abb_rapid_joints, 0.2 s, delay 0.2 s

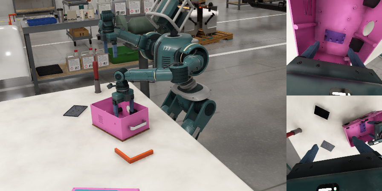R joints 116 26 -78 91 -65 112 -108, 406 -93 357, -1 0 -100, 0 100 0, 110. L joints 96 40 -99 98 -86 83 -22, 477 173 103, 0 -1 -100, -98 -19 0, 92. Torso joints 302. Base. Camera 1170 1598 833, -46 -81 -38, -86 51 -5
T_ROB_R: MoveAbsJ [115.8,26.4,-77.9,91.4,-64.6,111.7,-107.5], vmax, fine, tool0;
T_ROB_R: g_MoveTo 110.0;
T_ROB_L: MoveAbsJ [96.2,40.4,-99.3,97.9,-85.7,83.4,-22.3], vmax, fine, tool0;
T_ROB_L: g_MoveTo 91.8;
Set_torso [302.2];
Set_base [0.0,0.0,0.0];

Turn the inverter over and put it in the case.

T_ROB_R: MoveAbsJ [116.4,27.3,-78.6,91.7,-64.2,111.4,-107.7], vmax, fine, tool0;
T_ROB_L: MoveAbsJ [96.8,40.4,-99.0,97.8,-85.1,84.2,-22.4], vmax, fine, tool0;
Set_torso [301.3];
Set_base [-0.2,0.1,0.0];
